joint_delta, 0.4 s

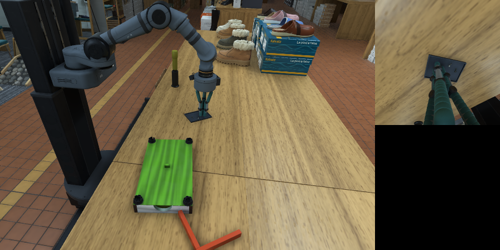R joints 24 -31 56 79 -14 52 -8, 646 -14 16, 0 0 -100, 1 -100 0, 6. Torso joints 704. Base. Camera 695 -981 610, -11 82 -57, 99 14 2

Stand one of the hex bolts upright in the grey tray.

R500498482507496514483501
